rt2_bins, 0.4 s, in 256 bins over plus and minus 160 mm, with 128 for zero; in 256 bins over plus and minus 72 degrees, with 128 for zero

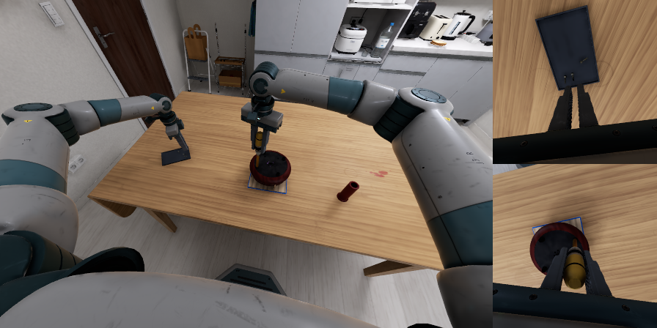R 581 60 980, 1 0 -100, 34 94 0, 29. L 669 461 815, 4 -9 -100, 89 45 0, 11. Base. Camera 131 17 1440, 61 13 -78, 20 -98 0

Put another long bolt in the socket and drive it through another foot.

0 115 141 161 128 128 128 216 126 130 132 102 114 132 239 128 128 128
